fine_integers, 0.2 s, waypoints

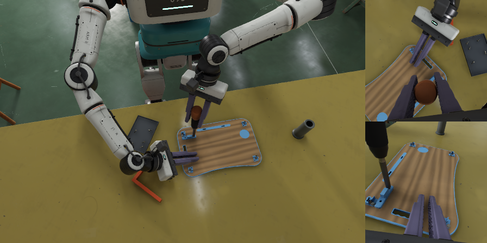R 556 -6 27, -13 80 -58, 99 17 0, 9. L 478 2 181, 28 -20 -94, -57 -82 0, 35. Base. Camera 806 -93 871, -43 7 -90, 16 99 0
55606,-597,2727,-14868,-17665,-7668,947,47827,209,18147,28543,-8943,5117,3469,0,0,0

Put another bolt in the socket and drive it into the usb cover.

55547,-626,2527,-14849,-17680,-7646,975,47843,224,17731,28642,-8729,5124,2473,-1,0,2
